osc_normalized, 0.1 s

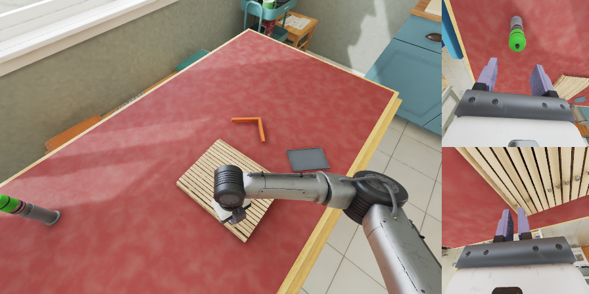R 364 -38 82, -18 -11 -98, 51 -86 0, 12. L 361 556 265, 0 0 -100, 74 -67 0, 62. Base. Head 0 58. Camera 229 0 680, 54 0 -84, 0 -100 0

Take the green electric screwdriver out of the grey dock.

[0.000, 0.000, 0.000, 0.000, 0.000, 0.000, 0.74, 0.004, 0.004, -0.010, 0.000, 0.000, 0.000, -0.32, 0.000, 0.000, 0.000, 0.000, 0.000]
